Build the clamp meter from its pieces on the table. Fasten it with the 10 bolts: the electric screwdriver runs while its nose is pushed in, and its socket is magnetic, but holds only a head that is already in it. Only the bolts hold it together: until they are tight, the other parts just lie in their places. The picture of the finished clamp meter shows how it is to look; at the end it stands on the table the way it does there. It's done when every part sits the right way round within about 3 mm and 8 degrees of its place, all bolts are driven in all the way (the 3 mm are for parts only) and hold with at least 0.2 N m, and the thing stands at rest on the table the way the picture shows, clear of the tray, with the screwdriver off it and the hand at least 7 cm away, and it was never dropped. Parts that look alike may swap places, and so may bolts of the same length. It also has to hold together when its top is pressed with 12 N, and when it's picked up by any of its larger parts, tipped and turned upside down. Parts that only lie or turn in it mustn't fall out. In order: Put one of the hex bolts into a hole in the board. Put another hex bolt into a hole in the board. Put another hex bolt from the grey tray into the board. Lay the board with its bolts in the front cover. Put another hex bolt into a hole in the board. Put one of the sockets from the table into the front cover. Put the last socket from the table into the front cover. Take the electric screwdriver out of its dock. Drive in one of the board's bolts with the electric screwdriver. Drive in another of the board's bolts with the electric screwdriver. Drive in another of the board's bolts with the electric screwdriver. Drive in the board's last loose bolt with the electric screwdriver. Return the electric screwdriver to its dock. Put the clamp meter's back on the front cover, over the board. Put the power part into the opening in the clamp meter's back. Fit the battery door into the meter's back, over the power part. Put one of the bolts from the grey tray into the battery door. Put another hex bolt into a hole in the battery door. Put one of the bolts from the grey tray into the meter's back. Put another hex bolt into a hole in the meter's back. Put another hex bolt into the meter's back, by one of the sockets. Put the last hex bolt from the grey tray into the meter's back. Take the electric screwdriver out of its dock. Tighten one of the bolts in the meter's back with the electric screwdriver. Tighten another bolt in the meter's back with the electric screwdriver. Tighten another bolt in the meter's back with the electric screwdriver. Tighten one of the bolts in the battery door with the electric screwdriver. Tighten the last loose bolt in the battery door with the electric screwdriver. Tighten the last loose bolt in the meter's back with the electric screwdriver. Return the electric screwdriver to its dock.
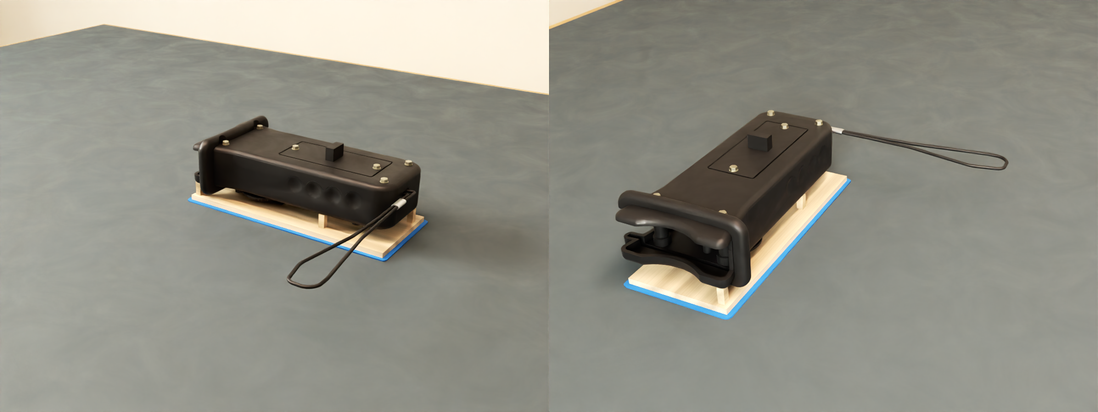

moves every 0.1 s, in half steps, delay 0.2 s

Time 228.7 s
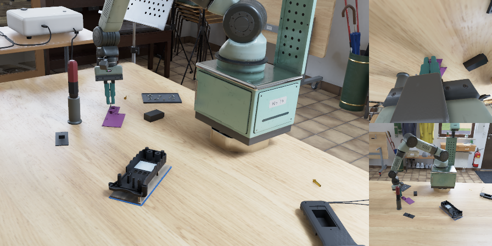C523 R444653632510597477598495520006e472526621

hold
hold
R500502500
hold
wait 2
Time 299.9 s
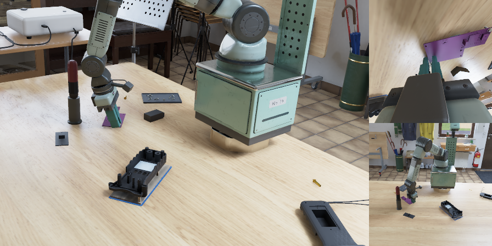C523 R454658599528595516507481598010e469528580

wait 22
R500498500
R500494500
R500488500
R500484500
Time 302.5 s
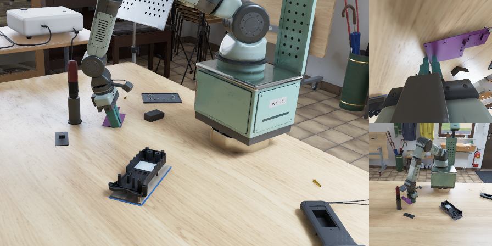C523 R454658599528595516507481598010e469527580

R502480504499498498500
R505476506496498497500
R511468514490498498500
R518458524485496496500
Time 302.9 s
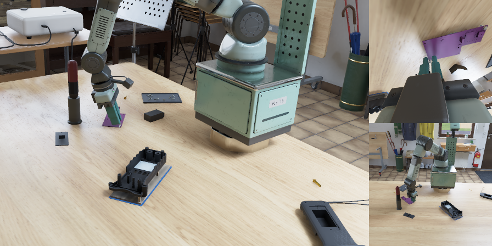C523 R455654599528595516506482598010e470523581

R523448533480494494500
R529440542472492493500
R535436550465490497500
R539438552460488499500
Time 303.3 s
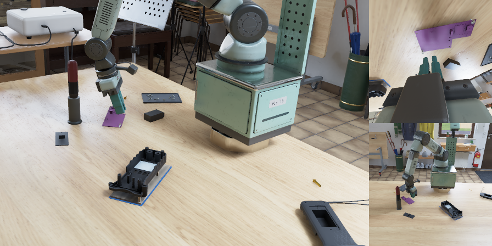C523 R459644605531595505503494600010e475513597

R540450552458488505500
R541468547459488511500
R538480546460490517500
R532490542462492523500
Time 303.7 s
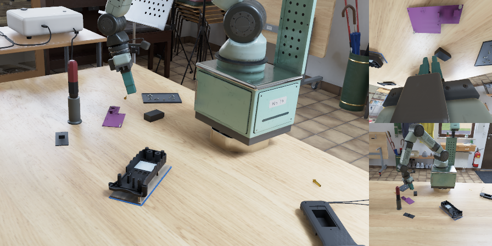C523 R469632617528593476492527596010e488504623

R524496540466494530500
R517498534469494533500
R514498538474496537500
R511498541478498542500
